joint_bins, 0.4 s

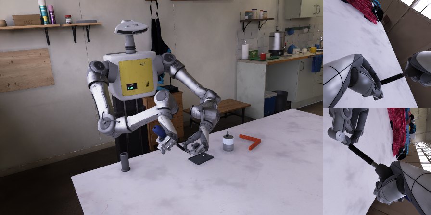R joints 49 14 -35 87 -4 -102 8, 733 -174 955, 3 -65 -76, 96 22 -15, 0, tips 22 64 116, 22 42 72, 6 41 72, -10 34 69. L joints 45 29 -46 90 65 -41 78, 714 -39 917, -20 -90 -38, -94 6 34, 0, tips 19 -44 122, 20 -58 123, 7 -49 68, -11 -47 61. Torso joints 728. Base. Camera 1563 -560 1427, -86 42 -29, 46 88 -7

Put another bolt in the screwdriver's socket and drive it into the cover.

128 128 128 128 128 128 128 0 128 128 128 128 128 128 128 128 128 128 128 128 128 128 128 128 128 128 128 12 127 135 128 127 122 128 128 129 133 128 129 132 128 128 128 128
